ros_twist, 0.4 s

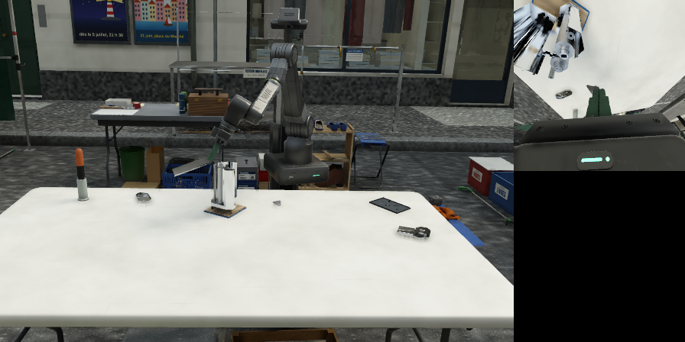R 474 -512 1009, 3 -50 -87, 98 -17 13, 0. Base. Camera 2185 -789 1518, -92 25 -31, 25 97 2

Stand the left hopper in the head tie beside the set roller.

twist: {linear: {x: -0.025, y: -0.027, z: -0.011}, angular: {x: 0.38, y: -0.31, z: -0.52}}
gripper: {position: 0.000}
cmd_vel: {linear: {x: 0.000, y: 0.000}, angular: {z: 0.000}}
